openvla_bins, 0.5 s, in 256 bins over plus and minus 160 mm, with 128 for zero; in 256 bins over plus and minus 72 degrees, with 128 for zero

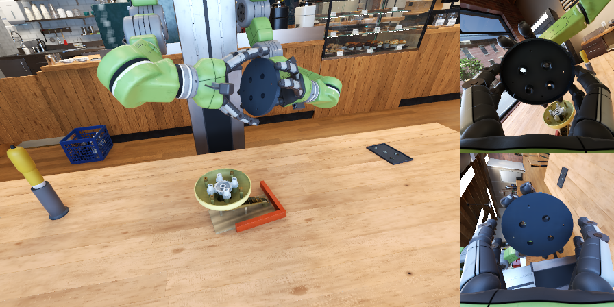R 52 -148 482, 82 -11 55, -10 94 33, 126, tips 19 -74 147, 18 74 147, -18 74 147, -18 -74 147. L 71 -150 496, -83 11 -55, -53 16 83, 115, tips 18 66 147, 18 -66 147, -18 -65 147, -18 65 148. Base. Camera 437, -7 -84 -53

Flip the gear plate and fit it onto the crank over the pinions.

131 128 131 128 128 128 248 128 133 129 128 121 130 128 121 130 128 135 130 128 128 128 128 128 128 204 128 129 128 128 128 128 128 128 128 128 128 127 128 128 128
